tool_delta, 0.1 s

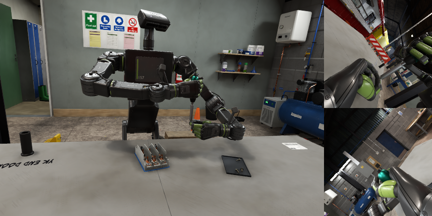R 183 101 900, 58 -9 81, 80 -13 -59, 0, tips 35 64 103, 20 38 68, 5 37 68, -9 32 64, -22 31 61. L 145 281 848, -85 -6 53, 53 1 85, 0, tips 18 -43 105, 20 -51 106, 7 -45 63, -10 -43 56, -22 -42 51. Base. Camera 441, 2 25 97, 100 -6 0

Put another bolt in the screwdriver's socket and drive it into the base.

R501500501500499499500t499501500i501508487m501508487r499511489l500511487 L499502500509500500500t502483488i503515489m500500500r500500500l501500501 B500500500
